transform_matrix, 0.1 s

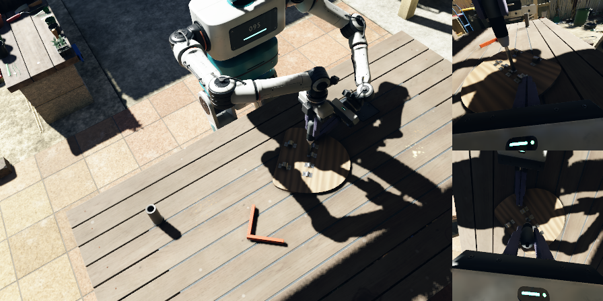R 481 17 175, 0 0 -100, 100 -1 0, 31. L 438 86 28, -1 -89 -45, -100 1 0, 2. Base. Camera 1113 -584 1287, -54 21 -81, 51 85 -12
right matrix: 0.009 1.000 -0.004 0.481 1.000 -0.009 -0.002 0.017 -0.002 -0.004 -1.000 0.175; gripper: 0.031
left matrix: -0.007 -1.000 -0.009 0.438 -0.449 0.011 -0.894 0.086 0.894 -0.002 -0.449 0.028; gripper: 0.002
base: 0.000 0.000 0.000

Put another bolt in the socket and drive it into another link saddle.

right matrix: 0.013 1.000 -0.004 0.482 1.000 -0.013 -0.001 0.018 -0.001 -0.004 -1.000 0.193; gripper: 0.022
left matrix: -0.005 -1.000 -0.009 0.437 -0.455 0.010 -0.890 0.086 0.890 -0.001 -0.455 0.025; gripper: 0.000
